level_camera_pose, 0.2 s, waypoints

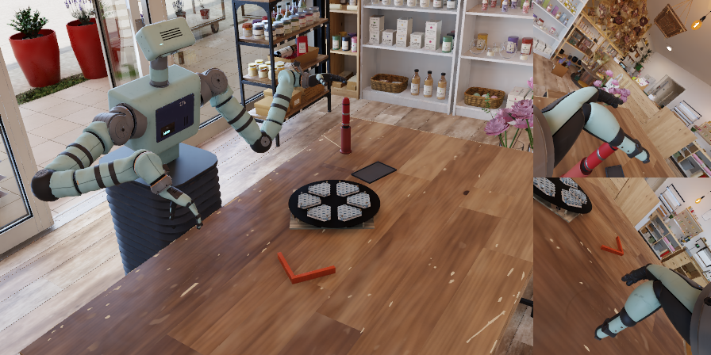R -295 858 1334, 1 100 0, 89 -1 -45, 81, tips 13 -11 103, 18 87 105, 3 89 105. L 219 718 2053, 55 1 -83, -83 -6 -55, 81, tips 13 11 103, 18 -86 105, 3 -90 105. Base. Camera 1007, -3 48 88, 100 7 0
R426715583501600500589499455081t500500500i500500500m500500500 L555679763555501417417494445081t500500500i500500500m500500500 B500500500

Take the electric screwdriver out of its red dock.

Ri500501499 L555690763t500499500i500497499
